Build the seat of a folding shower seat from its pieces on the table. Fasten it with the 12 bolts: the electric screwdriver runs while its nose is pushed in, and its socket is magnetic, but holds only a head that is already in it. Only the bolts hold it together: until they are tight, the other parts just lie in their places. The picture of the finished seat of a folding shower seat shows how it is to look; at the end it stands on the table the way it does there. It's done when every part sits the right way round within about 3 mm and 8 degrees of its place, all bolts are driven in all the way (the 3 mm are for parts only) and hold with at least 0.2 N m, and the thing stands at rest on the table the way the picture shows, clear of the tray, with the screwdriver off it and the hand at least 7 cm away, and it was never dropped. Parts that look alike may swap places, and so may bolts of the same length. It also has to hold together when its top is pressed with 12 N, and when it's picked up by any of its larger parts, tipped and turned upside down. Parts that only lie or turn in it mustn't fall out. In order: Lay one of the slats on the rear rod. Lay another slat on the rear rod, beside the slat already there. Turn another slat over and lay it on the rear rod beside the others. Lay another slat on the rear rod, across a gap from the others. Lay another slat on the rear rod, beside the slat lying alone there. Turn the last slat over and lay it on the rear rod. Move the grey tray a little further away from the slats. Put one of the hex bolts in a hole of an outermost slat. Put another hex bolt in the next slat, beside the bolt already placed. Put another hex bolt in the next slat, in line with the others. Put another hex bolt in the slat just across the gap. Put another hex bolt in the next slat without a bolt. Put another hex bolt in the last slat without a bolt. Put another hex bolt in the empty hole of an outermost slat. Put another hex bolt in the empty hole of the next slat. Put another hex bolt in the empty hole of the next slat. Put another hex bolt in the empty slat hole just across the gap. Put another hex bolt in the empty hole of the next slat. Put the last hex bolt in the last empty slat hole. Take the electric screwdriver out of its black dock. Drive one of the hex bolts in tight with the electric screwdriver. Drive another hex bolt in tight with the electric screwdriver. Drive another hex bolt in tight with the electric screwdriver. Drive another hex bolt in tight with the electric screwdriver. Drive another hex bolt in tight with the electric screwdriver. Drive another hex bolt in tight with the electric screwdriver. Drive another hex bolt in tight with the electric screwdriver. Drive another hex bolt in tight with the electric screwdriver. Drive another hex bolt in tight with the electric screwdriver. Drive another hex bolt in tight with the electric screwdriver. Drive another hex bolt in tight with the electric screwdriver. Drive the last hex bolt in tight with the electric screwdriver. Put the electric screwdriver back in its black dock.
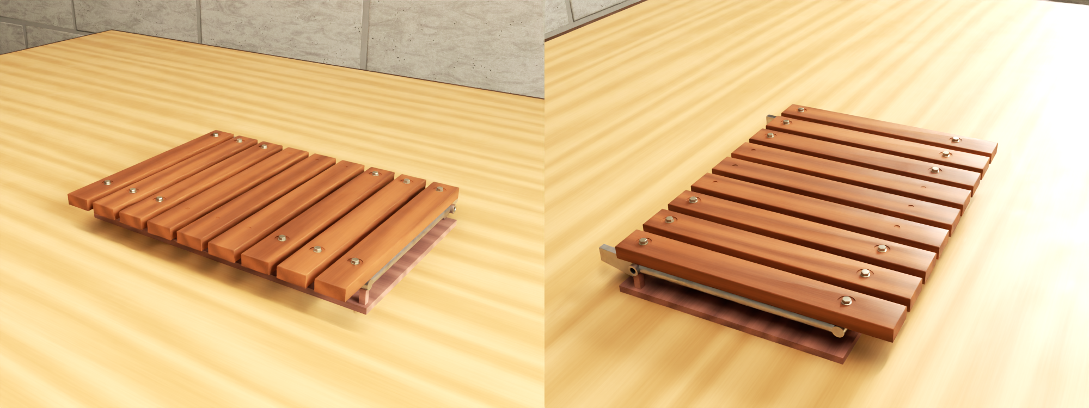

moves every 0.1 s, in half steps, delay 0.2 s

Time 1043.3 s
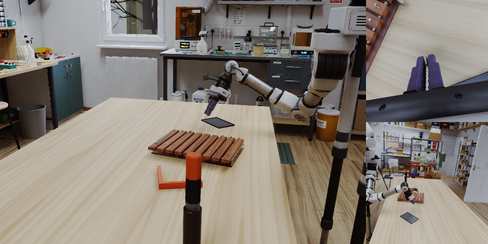C517 R520599614462590480467507594006e623586605

R444468451518490469500e416388557
R447466454517490470500e411376547
R448468452518488471500e404376529
R450474453521488471500e399380510
R450486456521488471500e396390493
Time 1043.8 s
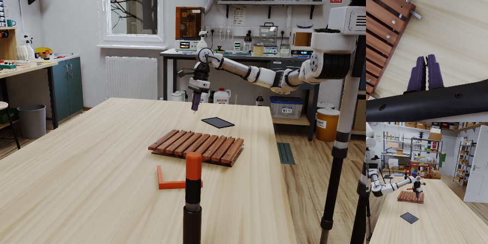C517 R505590601492600494458502591006e600557618

R453498459522490474500e398400477
R457514464522490474500e400422461
R459528465523490472500e397442447
R462540467524490473500e400462440
R467542471523490475500e408476433
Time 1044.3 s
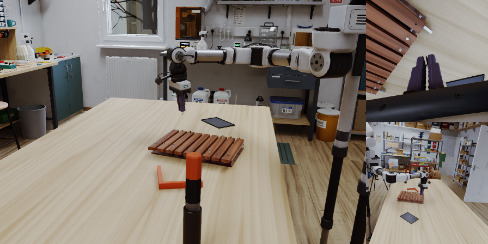C517 R493594591519597515450496586006e571533610

R473538476520492480500e424482437
R480534480516492485500
R488534489510494490500
R494528495
R498518499
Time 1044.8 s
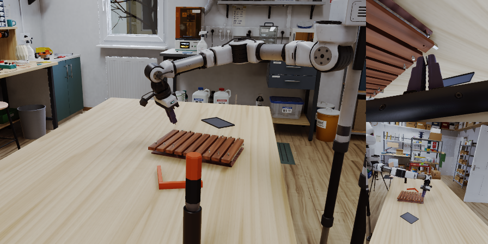C517 R488604586532590531443492582006e553530595

R500510500
R500504500500500500500
R500502500
hold
hold
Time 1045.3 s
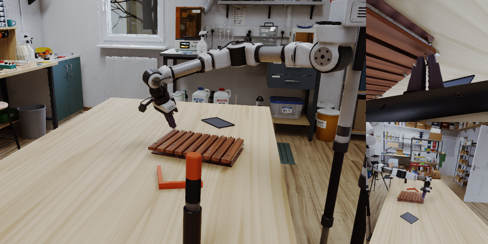C517 R488606586532590531443492582006e552532595

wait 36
R501502498
R503504500
R502506501
R502508501
R500506500
R500504500
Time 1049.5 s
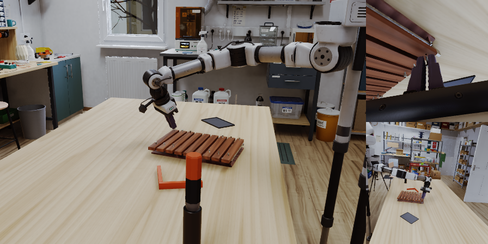C517 R488607586532590531443492582006e553532595

R502506501
hold
hold
R499506502
hold
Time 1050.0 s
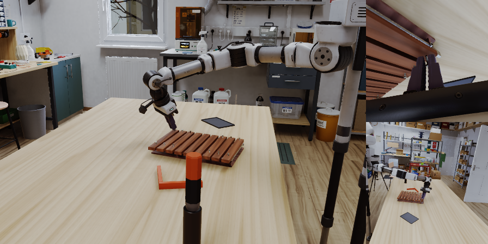C517 R488607586532590531443492582006e553532595

R497506500
hold
R500506500
R502506501
hold
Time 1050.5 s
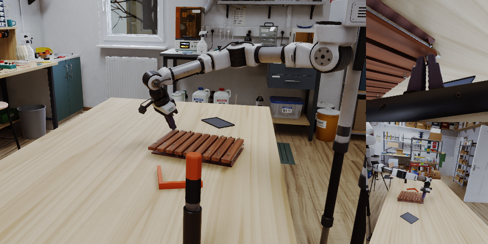C517 R488607586533589531443492582006e552532594

hold
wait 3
R502508501
hold
R500500500
hold
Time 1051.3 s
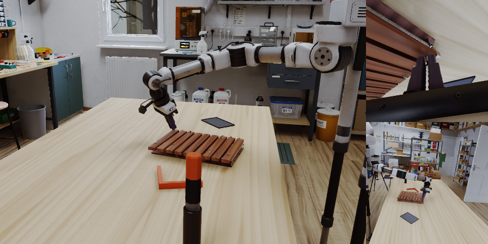C517 R488607586532590531443492582006e552532594

hold
hold
hold
hold
hold
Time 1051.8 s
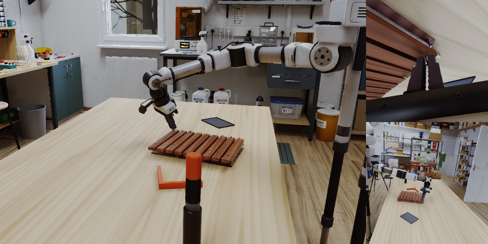C517 R488607586532590531443492582006e553532595

hold
hold
hold
hold
hold
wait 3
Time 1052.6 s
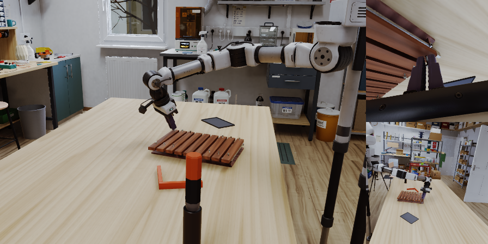C517 R488607586532590531443492582006e553532594

hold
hold
hold
hold
hold
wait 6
